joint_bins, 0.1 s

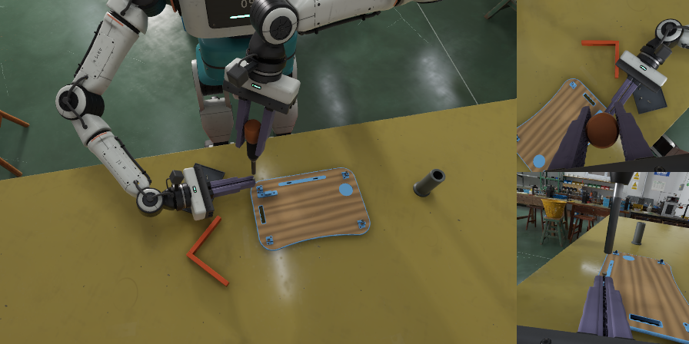R joints 51 44 -72 77 -32 65 -101, 448 -56 71, -16 96 -23, 99 17 0, 2. L joints 122 13 -97 95 -73 74 -134, 457 -51 280, 28 -20 -94, -58 -82 0, 35. Torso joints 298. Base. Camera 806 -93 871, -43 7 -90, 16 99 0

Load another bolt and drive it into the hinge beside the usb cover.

128 128 128 128 128 128 128 0 124 131 130 130 127 126 115 49 128 128 128 128
